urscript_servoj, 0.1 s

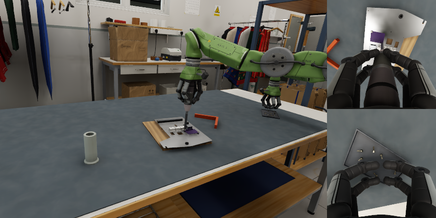R joints 5 11 52 29 35 -112 51, 581 -248 34, -1 -4 -100, 95 -32 0, 5, tips 18 -11 130, 18 11 131, -18 11 131, -18 -11 131. L joints 28 16 61 30 50 -135 -66, 547 442 165, 1 1 -100, -2 100 1, 5, tips 20 10 144, 18 -12 144, -18 -13 144, -18 16 145. Torso joints 699. Base. Camera -129 989 404, 81 -50 -31, -51 -86 6
servoj([0.0805, 0.1859, 0.9085, 0.5010, 0.6029, -1.9628, 0.8834]) # right
rq_move(245) # right
set_thumb([0.018, -0.011, 0.130]) # right
set_index([0.018, 0.011, 0.131]) # right
set_middle([-0.018, 0.011, 0.131]) # right
set_ring([-0.018, -0.011, 0.131]) # right
servoj([0.4823, 0.2818, 1.0653, 0.5286, 0.8804, -2.3628, -1.1566]) # left
rq_move(244) # left
set_thumb([0.020, 0.010, 0.144]) # left
set_index([0.018, -0.012, 0.144]) # left
set_middle([-0.018, -0.013, 0.144]) # left
set_ring([-0.018, 0.016, 0.145]) # left
set_torso([0.699])
set_base([0.000, 0.000, 0.0000])

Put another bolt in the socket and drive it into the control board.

servoj([0.0809, 0.1848, 0.9093, 0.5016, 0.6032, -1.9629, 0.8830]) # right
rq_move(244) # right
set_ring([-0.018, -0.010, 0.130]) # right
servoj([0.4817, 0.2761, 1.0663, 0.5323, 0.8788, -2.3604, -1.1574]) # left
rq_move(255) # left
set_thumb([0.018, -0.004, 0.137]) # left
set_index([0.018, 0.012, 0.131]) # left
set_middle([-0.018, 0.012, 0.131]) # left
set_ring([-0.018, -0.011, 0.131]) # left
set_base([0.000, 0.000, -0.0002])
